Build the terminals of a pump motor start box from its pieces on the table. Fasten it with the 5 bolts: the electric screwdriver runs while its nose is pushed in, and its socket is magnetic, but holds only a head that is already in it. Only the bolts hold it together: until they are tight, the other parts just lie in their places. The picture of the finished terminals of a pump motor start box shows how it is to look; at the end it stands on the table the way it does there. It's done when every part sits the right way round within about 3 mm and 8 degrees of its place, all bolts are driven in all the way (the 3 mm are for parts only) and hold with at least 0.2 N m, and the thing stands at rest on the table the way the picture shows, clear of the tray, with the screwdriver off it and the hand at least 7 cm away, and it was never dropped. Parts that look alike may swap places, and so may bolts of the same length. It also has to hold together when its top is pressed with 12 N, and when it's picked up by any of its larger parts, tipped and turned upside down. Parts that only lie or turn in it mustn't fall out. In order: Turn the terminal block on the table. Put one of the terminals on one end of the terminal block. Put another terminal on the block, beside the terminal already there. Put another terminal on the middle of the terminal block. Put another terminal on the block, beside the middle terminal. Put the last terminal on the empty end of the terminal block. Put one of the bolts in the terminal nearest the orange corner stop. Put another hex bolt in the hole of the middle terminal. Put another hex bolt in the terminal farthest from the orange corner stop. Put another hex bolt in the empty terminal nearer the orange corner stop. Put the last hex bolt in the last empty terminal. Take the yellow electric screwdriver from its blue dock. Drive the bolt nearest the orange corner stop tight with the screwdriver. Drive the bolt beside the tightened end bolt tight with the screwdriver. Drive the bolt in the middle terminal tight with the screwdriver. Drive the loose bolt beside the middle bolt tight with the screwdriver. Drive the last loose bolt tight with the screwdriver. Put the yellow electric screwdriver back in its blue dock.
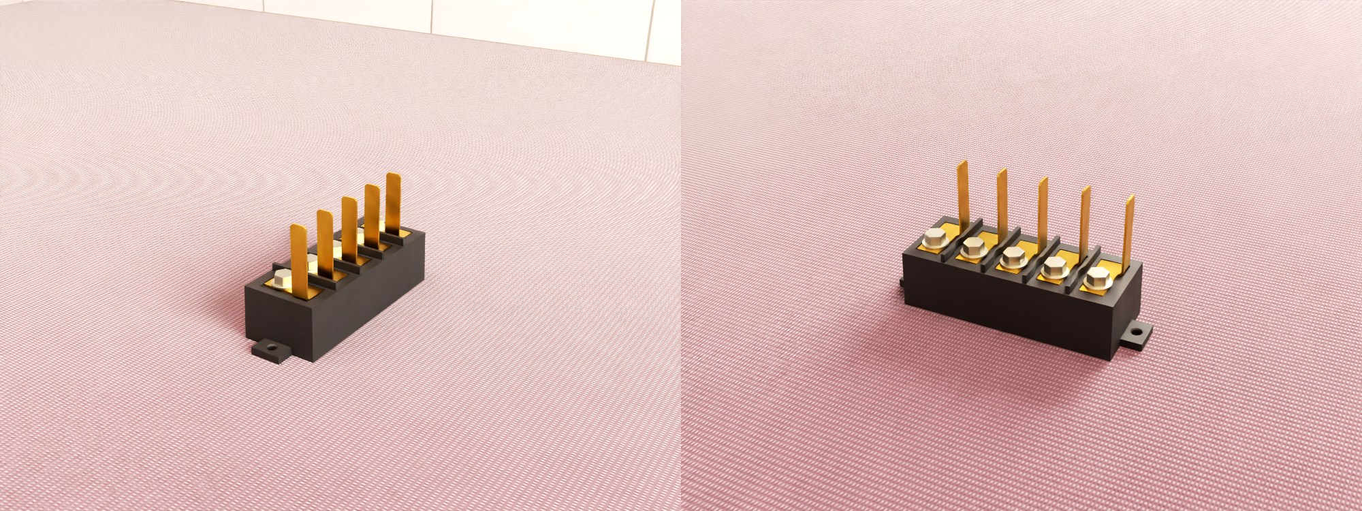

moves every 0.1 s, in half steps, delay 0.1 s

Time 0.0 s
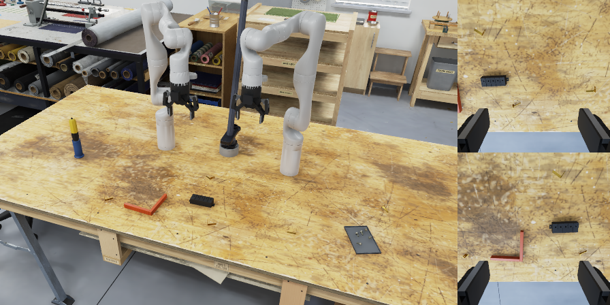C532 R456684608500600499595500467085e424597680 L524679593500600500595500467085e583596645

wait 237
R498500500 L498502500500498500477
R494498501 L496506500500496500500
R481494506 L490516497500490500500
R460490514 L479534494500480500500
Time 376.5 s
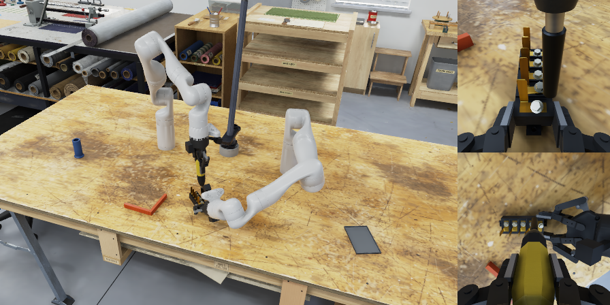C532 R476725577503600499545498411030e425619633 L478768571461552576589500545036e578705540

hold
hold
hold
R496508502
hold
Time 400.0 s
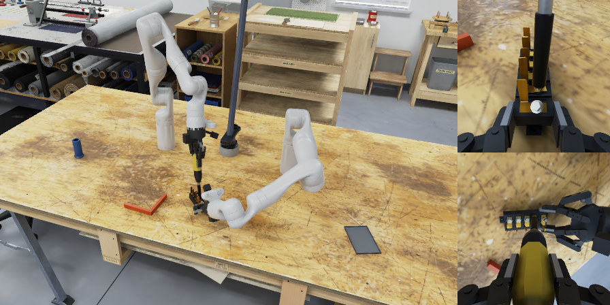C532 R473726586503598478545479413030e424608650 L477768571461552576589500545036e578705540

R511496473519500506500
R509496473519500506500
R507496471520500504500
R506496477516500504500
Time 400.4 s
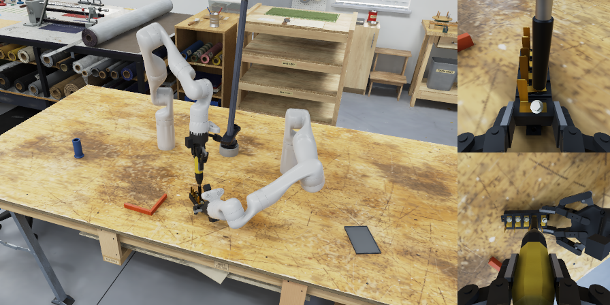C532 R475725580498600492545494411030e427616637 L477768571461552576589500545036e578705540

R506498484510500503500
R503498492
hold
hold
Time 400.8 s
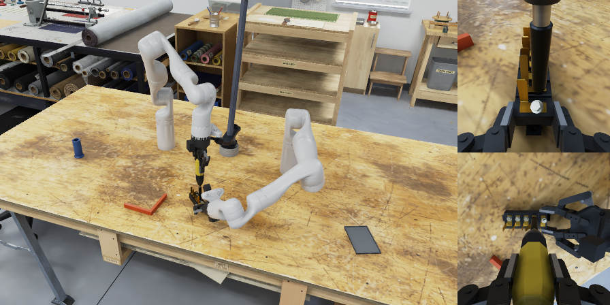C532 R476725577496600499545501411030e428619633 L477768571461552576589500545036e578705540

hold
hold
R502498500500500500500
hold
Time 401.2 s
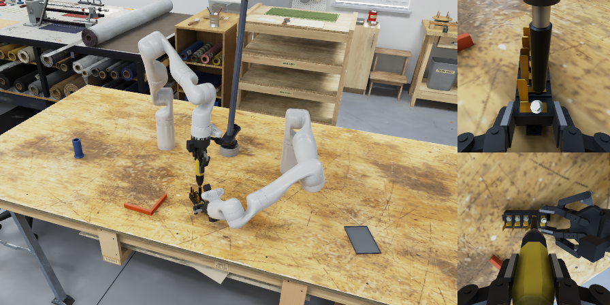C532 R476725577496600499545501411030e428619633 L477768571461552576589500545036e578705540

hold
hold
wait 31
R498498500
R498500500
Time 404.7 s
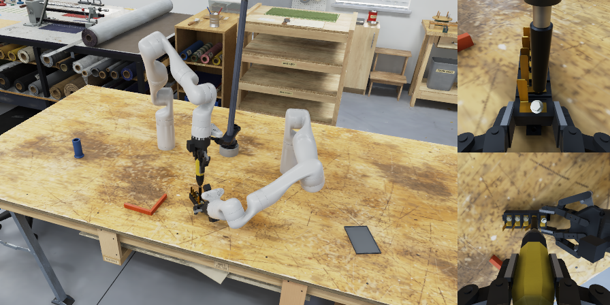C532 R476725577496600499545501411030e429619633 L478768571461552576589500545036e578705540

R498502500
R500506500
R500508500
R500512500
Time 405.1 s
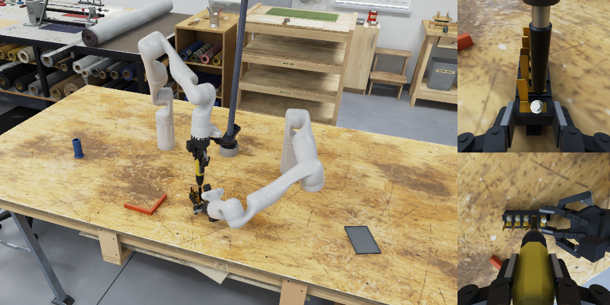C532 R476725577497600499545501411030e428619633 L478768571461552576589500545036e578705540

R500512500
hold
hold
hold
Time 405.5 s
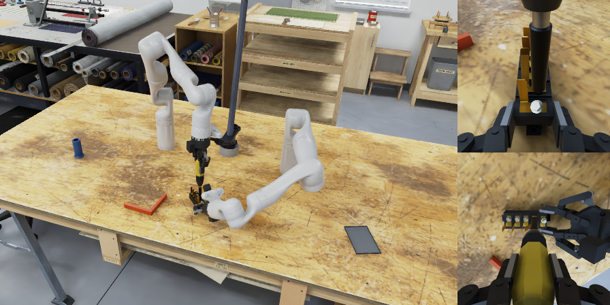C532 R476725577496600499545501411030e429619632 L478768571461552576589500545036e578705540

hold
hold
hold
hold
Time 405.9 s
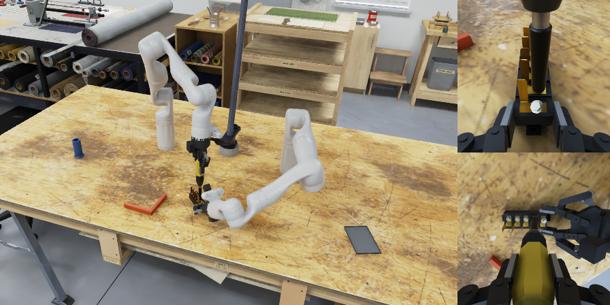C532 R476725577496600499545501411030e429619632 L478768571461552576589500545036e578705540

hold
R500506500
R500502500
R500498500
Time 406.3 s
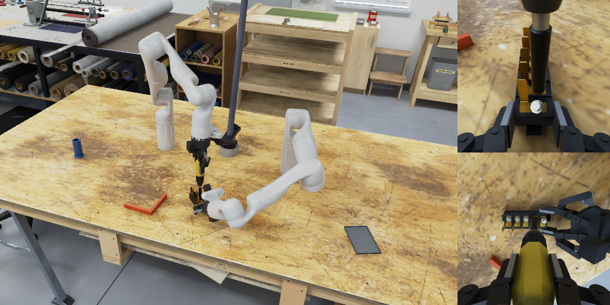C532 R476725577496600499545501411030e429619632 L478768571461552576589500545036e578705540

hold
R500500500
hold
hold
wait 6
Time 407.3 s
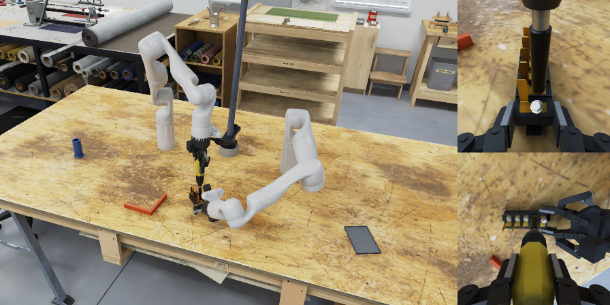C532 R476725577496600499545501411030e429619633 L478768571461552576589500545036e578705540

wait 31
R500502500
R500504500
R500506500
R500510500
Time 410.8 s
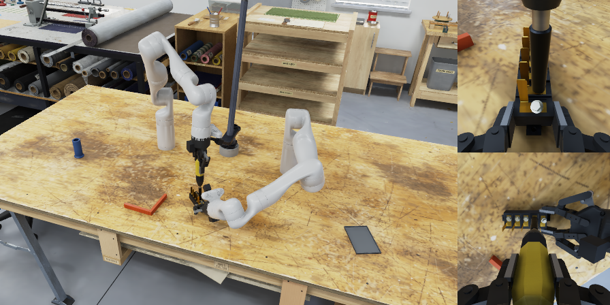C532 R476725577496600499545501411030e429619633 L478768571461552576589500545036e578705540

R500510500
R500510500
R500510500
hold
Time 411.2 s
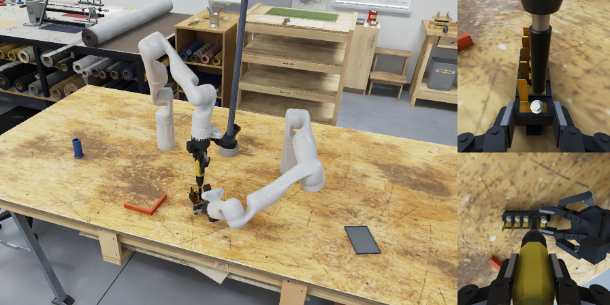C532 R476726577496600499545501411030e429619632 L478768571461552576589500545036e578705540

R500510500500500498500
hold
hold
R502510500
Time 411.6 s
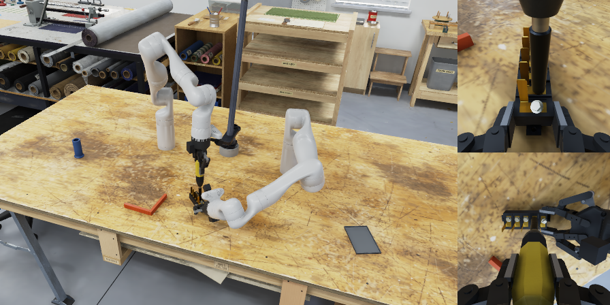C532 R476726577496600499545501411030e429620632 L478768571461552576589500545036e578705540

hold
hold
R500510500
hold
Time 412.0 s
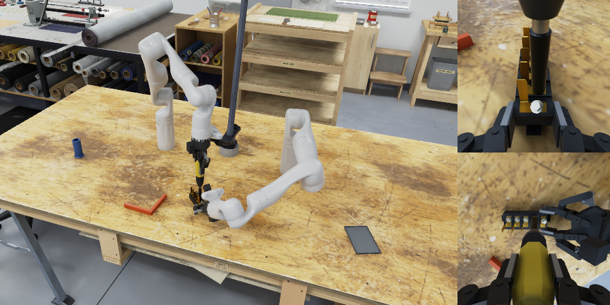C532 R476726577496600499545501411030e429620632 L478768571461552576589500545036e578705540

R500510500
hold
hold
hold
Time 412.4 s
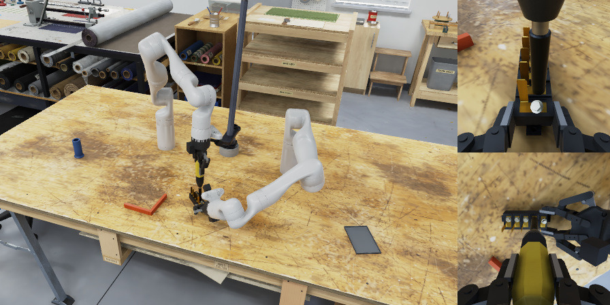C532 R476727577496600499545501411030e429620632 L478768571461552576589500545036e578705540

hold
hold
hold
hold
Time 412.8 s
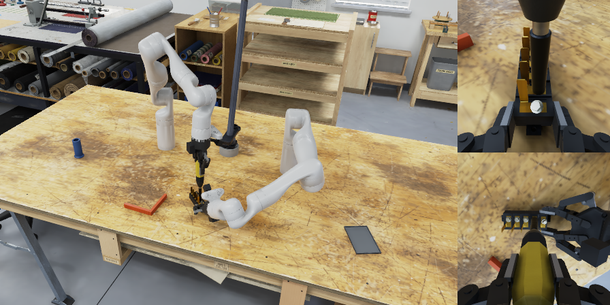C532 R476726577496600499545501411030e429620632 L478768571461552576589500545036e578705540

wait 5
R500504500
R500498500
R500490500
R500486500
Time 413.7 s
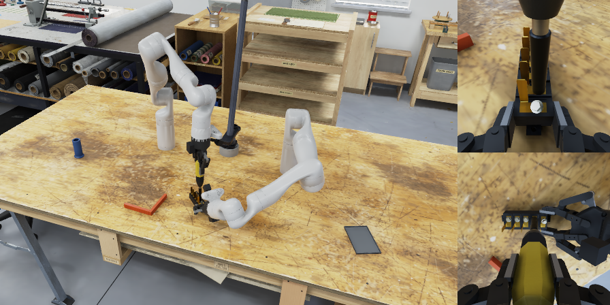C532 R476726577497600499545501411030e428619632 L478768571461552576589500545036e578705540

R500480500
R500474500
R500480500
R502488500
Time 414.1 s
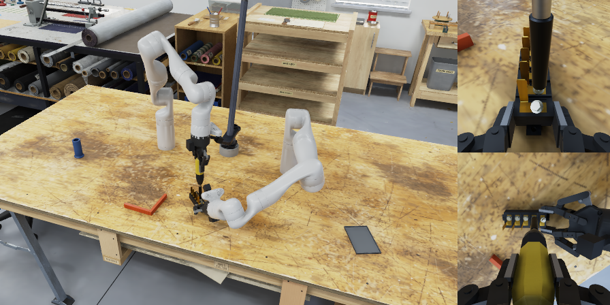C532 R476722577497600499545501411030e428618634 L478768571461552576589500545036e578705540

hold
hold
R500498500
hold
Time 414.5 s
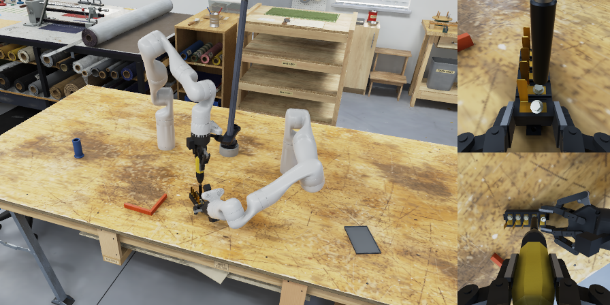C532 R476721577497600499545501411030e428618634 L478768571461552576589500545036e578705540

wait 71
R500498498
R503498494
R507498489
R510498483
R506500479502500498500
